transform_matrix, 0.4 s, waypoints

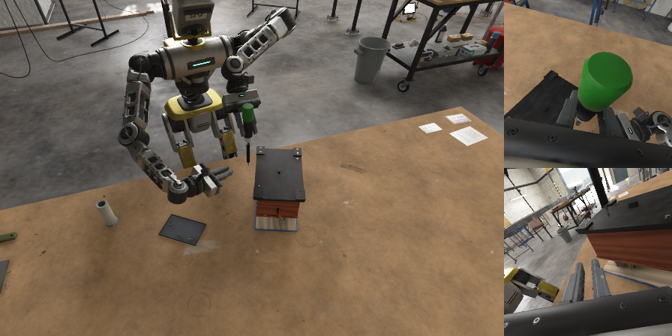R 520 -88 176, -25 94 -22, 95 20 -23, 13. L 576 -31 375, 78 -13 -62, -17 -99 0, 29. Base. Camera 1238 -380 960, -62 34 -71, 48 88 0
right matrix: 0.171 0.954 -0.248 0.520 0.269 0.197 0.943 -0.088 0.948 -0.228 -0.223 0.176; gripper: 0.013
left matrix: 0.606 -0.172 0.777 0.576 -0.108 -0.985 -0.134 -0.031 0.788 -0.003 -0.615 0.375; gripper: 0.029
base: 0.000 0.000 0.000

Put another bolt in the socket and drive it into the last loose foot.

right matrix: 0.502 0.838 -0.215 0.518 0.540 -0.110 0.834 -0.144 0.675 -0.535 -0.508 0.149; gripper: 0.010
left matrix: 0.600 -0.174 0.781 0.656 -0.107 -0.985 -0.137 -0.041 0.792 -0.001 -0.610 0.386; gripper: 0.000
